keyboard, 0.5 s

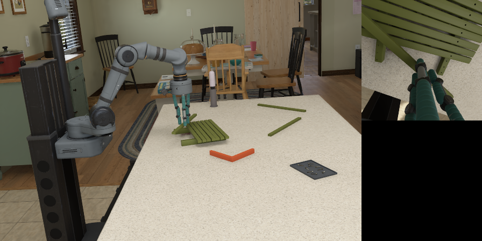R -30 542 1911, 0 100 0, 94 0 -34, 27. Base. Camera 631, -2 27 96, 100 8 0

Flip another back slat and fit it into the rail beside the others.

> d20 f4 s6 q25 x27
